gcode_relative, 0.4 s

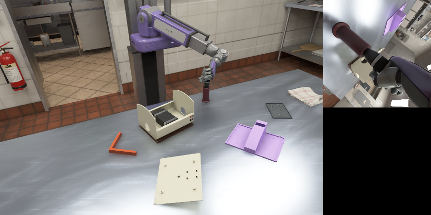R 580 96 162, -14 -98 -16, 97 -10 -21, 0, tips 37 66 101, 19 31 75, 6 29 74, -8 26 68, -19 28 64. Base. Camera 1616 -463 711, -81 26 -53, 34 94 -6

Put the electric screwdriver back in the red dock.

G91 G1 X0.3 Y-5.3 Z-0.1
M100 (middle) -1.4 0.1 0.7
